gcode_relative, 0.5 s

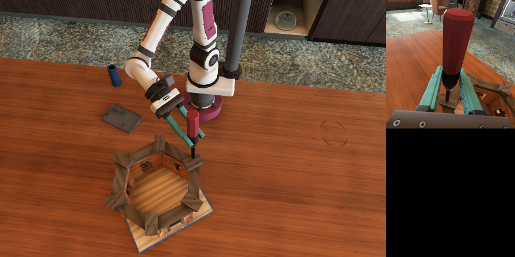R 351 8 317, 58 70 -42, 77 -64 0, 30. Camera 707 46 936, -53 -6 -85, -12 99 0

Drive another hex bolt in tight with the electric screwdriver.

G91 G1 X-2.3 Y-2.2 Z-2.7 A0.0 B0.0 C0.0 S0.0
